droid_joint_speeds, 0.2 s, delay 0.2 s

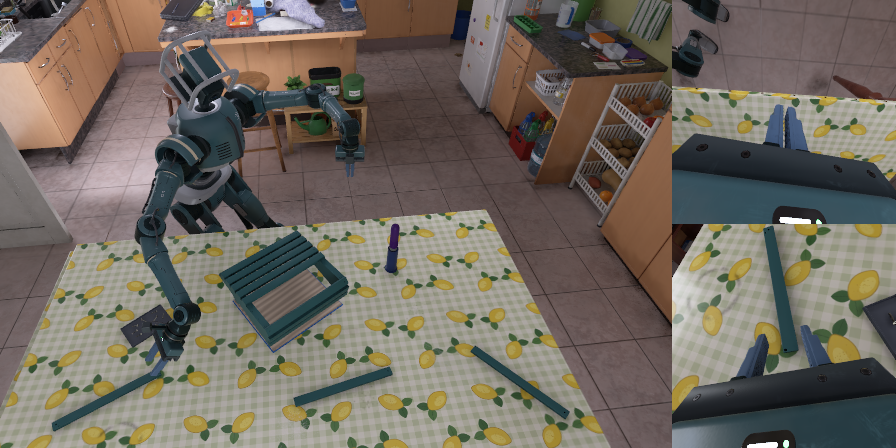R joints 72 71 -100 44 -120 76 108, 314 -795 60, -38 -59 -71, -84 55 0, 46. L joints 99 22 -95 67 -82 92 155, 571 136 209, 1 0 -100, 93 36 1, 5. Torso joints 343. Base. Camera 1112 -1157 1283, -31 65 -70, 91 41 -2

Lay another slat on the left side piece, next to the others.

[-0.13, -0.13, -0.10, -0.09, -0.15, -0.03, 0.19, 0.55, 0.00, -0.01, 0.00, -0.01, 0.00, 0.00, -0.01, 0.93, 0.000, 0.000, 0.000, 0.00]
